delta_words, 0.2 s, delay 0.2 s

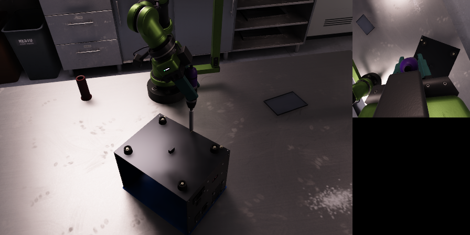R 22 488 617, 49 87 -7, -14 0 -99, 34. Camera 1587, -3 69 72, 100 4 0

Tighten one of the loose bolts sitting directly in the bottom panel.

R down 5 close 34
